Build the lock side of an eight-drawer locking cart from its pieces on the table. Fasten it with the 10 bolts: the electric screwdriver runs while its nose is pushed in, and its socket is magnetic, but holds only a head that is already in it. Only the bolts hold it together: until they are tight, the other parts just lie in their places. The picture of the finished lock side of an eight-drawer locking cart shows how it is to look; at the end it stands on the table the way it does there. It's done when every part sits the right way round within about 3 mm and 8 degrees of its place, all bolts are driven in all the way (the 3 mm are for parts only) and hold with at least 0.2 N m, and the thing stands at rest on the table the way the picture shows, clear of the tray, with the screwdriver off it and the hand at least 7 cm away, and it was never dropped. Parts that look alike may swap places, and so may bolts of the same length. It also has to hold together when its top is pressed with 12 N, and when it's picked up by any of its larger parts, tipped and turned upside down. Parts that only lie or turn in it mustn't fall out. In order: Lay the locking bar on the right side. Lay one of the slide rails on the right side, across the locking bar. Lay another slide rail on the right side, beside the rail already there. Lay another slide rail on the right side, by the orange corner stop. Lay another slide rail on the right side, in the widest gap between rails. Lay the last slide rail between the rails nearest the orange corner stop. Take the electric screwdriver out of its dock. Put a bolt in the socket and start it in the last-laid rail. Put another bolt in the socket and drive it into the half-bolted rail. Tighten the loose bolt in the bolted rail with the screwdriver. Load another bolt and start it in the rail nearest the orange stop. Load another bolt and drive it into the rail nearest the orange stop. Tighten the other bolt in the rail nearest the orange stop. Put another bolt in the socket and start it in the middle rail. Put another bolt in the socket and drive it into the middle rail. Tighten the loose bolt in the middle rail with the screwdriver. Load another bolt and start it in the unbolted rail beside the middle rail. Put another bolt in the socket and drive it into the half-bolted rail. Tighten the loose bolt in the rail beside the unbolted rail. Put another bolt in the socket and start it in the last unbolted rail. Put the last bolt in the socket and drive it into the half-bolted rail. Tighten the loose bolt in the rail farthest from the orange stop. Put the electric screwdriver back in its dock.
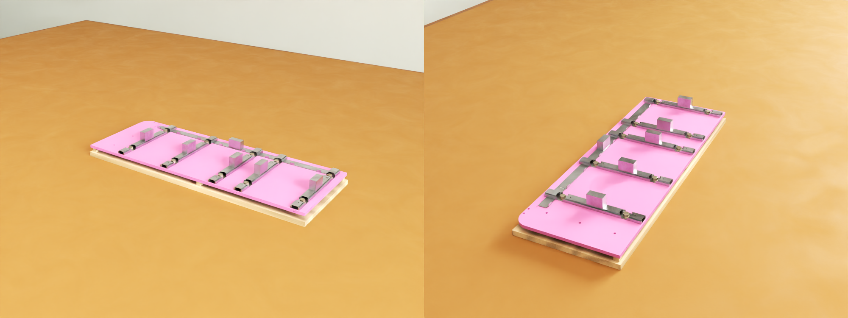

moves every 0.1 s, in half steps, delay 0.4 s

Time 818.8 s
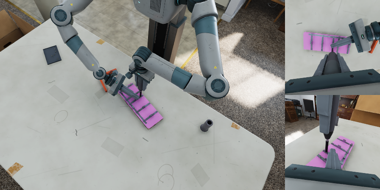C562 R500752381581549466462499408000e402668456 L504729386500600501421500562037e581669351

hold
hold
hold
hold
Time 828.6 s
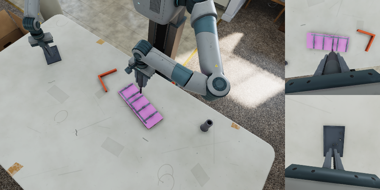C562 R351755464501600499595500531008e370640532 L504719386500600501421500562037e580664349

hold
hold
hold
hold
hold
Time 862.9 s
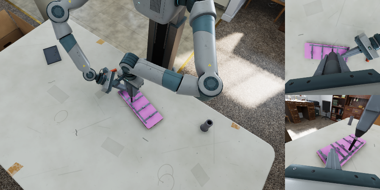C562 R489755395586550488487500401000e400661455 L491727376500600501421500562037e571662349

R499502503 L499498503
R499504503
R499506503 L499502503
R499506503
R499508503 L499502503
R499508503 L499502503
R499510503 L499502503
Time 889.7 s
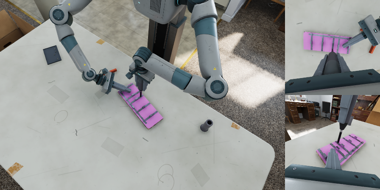C562 R488756395586549488487499401000e397675465 L505728386500600501421499562037e581673352

R443476537509504511500 L502476503
R419490551512506516514
R400496562515508522508e455424538
R389500571516510523500
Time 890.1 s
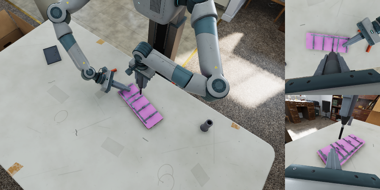C562 R486752397585552488486500401000e394670465 L505720386500600501421499562037e580666350

R382500575517510525500
R378502577517510525500
R378502577517510525500e461434557
R379502574517512525500e461452569
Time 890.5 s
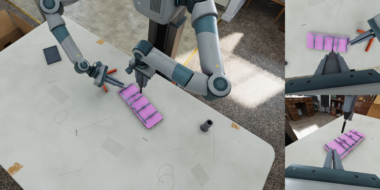C562 R470751406578562489481506402006e387658472 L505719386500600501421499562037e580664349

R379502574517512525500e461470580
R379502574517512525500e462484591
R377498575517512525500e465492599
R376496576515514526500e469496603
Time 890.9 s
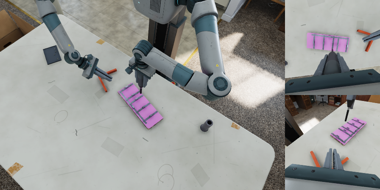C562 R450752418568573490473512404006e380647482 L505719386500600501421499561037e580664349

R376498576515514526500e475498600
R377498575513514527500
R379500574513514527500e484494585
R380500572512514525500
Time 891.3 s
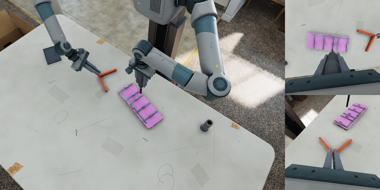C562 R433752428558581492466515407006e374644498 L505719386500600501421499562037e580664349

R379500570512516525500e491494577
R377500571511516526500e493498576
R376500574511516526500
R376500574509516527500
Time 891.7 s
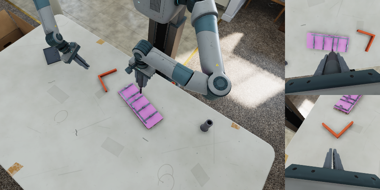C562 R411752441544590494455516412006e370643513 L505719386500600501421499561037e580664350

R376496574509516527500
R377496575509516527500e501498566
R378498577509516527500 Le497496499
R380498576509518527500e506502559
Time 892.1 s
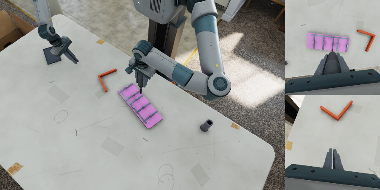C562 R393752451532595495446514417006e369641526 L505719386500600501421500562037e580664349

R381496573507518528500
R382500572506518527500
R392498565505514525500
R407500556505512520500
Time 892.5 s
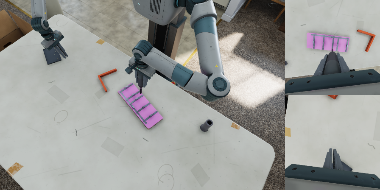C562 R373752462517598497437508423006e370640537 L504719386500600501421500562037e580664349

R434510538504508514500
R458522524502506511500
R481524511
R493520504
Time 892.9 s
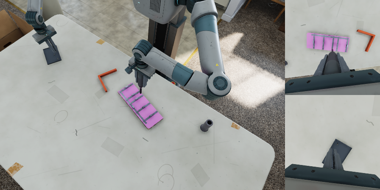C562 R354752474503600499429501429006e371640545 L504719386500600501421500561037e580664349

hold
hold
hold
hold
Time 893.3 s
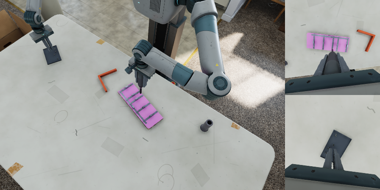C562 R350756476500600499428499430006e371642545 L504719386500600501421500561037e580664349

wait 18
R503500501 L500494500
R504504500500504500500 L491490496
R507508496502508499500 L477480488
R509514492502512499500 L455466478
R509518492502512499500 L435454468
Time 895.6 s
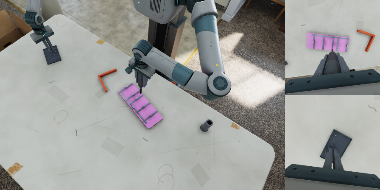C562 R350757476500600499428499431006e371642545 L504719386500600501421500561037e580664349

R508520493 L415444461e426450487
R505518497 L405438455e417436488
R504512500 L399434452
R504506502499502503500 L402434455
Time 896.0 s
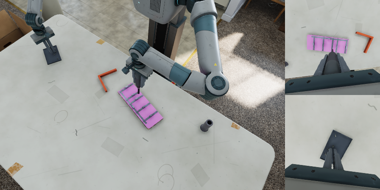C562 R351759475500600500424500435006e371643543 L497715383500600501421500562037e575662349

L417442460e428456502
R504500502 L436454470e446456503
R503500501500500500500e500508493 L459470477e466458501
L477480488
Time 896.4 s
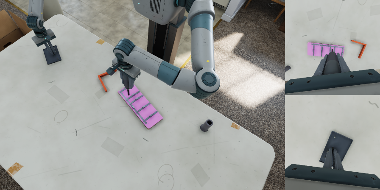C562 R351762474500600500423500436006e371645542 L481705375501600501421500561037e561652347

R503500501 L492490493
L496492498e493488500
Re499504494
L500496500
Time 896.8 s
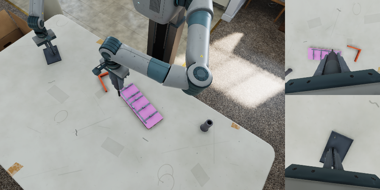C562 R351762474500600500423500436006e371645542 L473701372500600501421500561037e554646347

hold
hold
hold
hold
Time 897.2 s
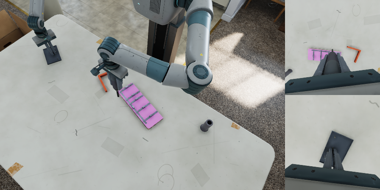C562 R351762474500600500423500436006e371646542 L473701371500600501421500562037e554644347

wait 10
R503500501500500500494
hold
hold
hold
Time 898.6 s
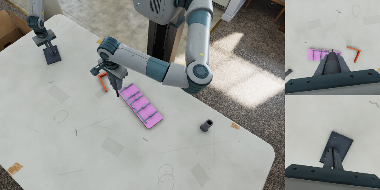C562 R351762474500600500423500436006e371646542 L473701371500600501421500561037e554644347

hold
hold
hold
hold
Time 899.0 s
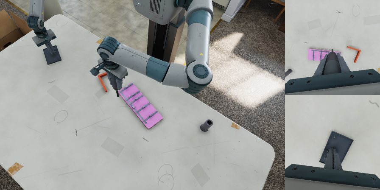C562 R351762474500600500423500436001e371646542 L473701371500600501421500561037e554644347

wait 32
R503496501
R503482501
R504462500
R509432495
R517416490498498497500
R534426476493498492500
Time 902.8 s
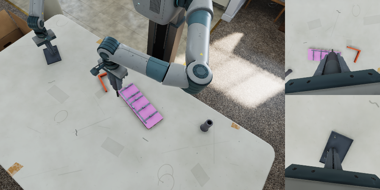C562 R351762474500600500423500436001e371646542 L473701371500600501421500561037e554644347

R554448457489496485500
R579470436484496479500e496496481
R596482422482494476500
R609486409478494474500
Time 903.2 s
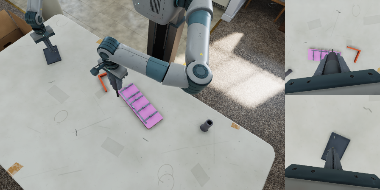C562 R353751473501600499423500436001e371642546 L473700371500600501421500562037e554644347

R616486405477494472500
R618486404476494470500
R620484403474494471500e496520456
R617484403474494471500
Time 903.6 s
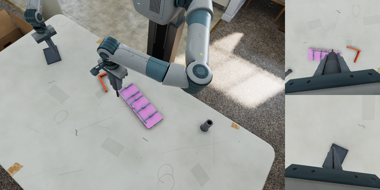C562 R369747460515598489426503433001e371642544 L473701371500600501421500561037e554644347

R617482403474496471500
R615482406474496471500
R614482409472494472500
R609482409473494474500e501538453
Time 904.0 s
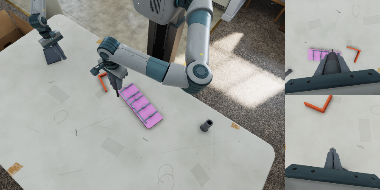C562 R385745446529593478429506430001e370645538 L473700371500600501421500561037e554644347

R607482409473496474500
R608482408473496474500
R611482408472496472500
R613482407472496472500e514562444
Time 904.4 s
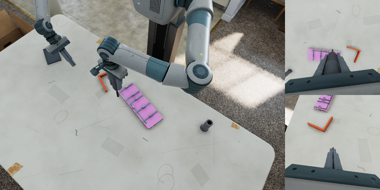C562 R403743431543584467432507427001e370650531 L473701371500600501421500562037e554644347

R613480407472496472500 L503496501
R612476406472496475500
R611476408472498475500
R612476410472498475500
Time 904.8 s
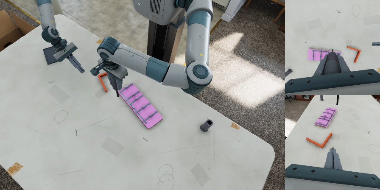C562 R420740416556571457435506425001e371658523 L473701371500600501421500561037e554644347

R610476411472498475500
R610478411471498473500e546596439
R606478411473498474500
R601482414474500476500
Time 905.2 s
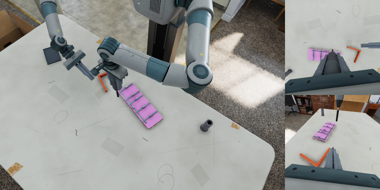C562 R437737401566555449437504422001e375669513 L473701371500600501421500561037e554644347

R595484420476500479500
R587492431481500483500
R579500441487500489500
R566508450
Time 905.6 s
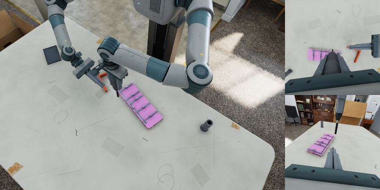C562 R454734387574537444439501421001e382684503 L473701371500600501421500561037e554644347

R555512459
R539508471
R527504482
R513500490
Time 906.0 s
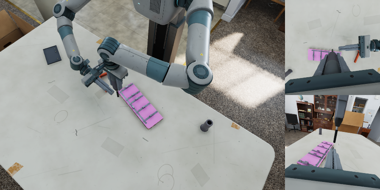C562 R468734375576526441439499421001e391695495 L473701371500600501421500562037e554644347

R507500496
R503498498
hold
R503496501
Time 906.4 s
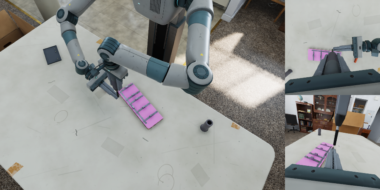C562 R472735372576526441439499421001e394696490 L473701371500600501421500562037e554644347

hold
hold
hold
hold
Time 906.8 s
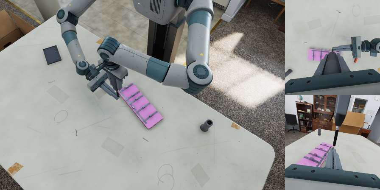C562 R473735371576526441439499421001e394696490 L473701371500600501421500561037e554644347

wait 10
L502496503
L505498504
hold
L505498504
hold
hold
hold
hold
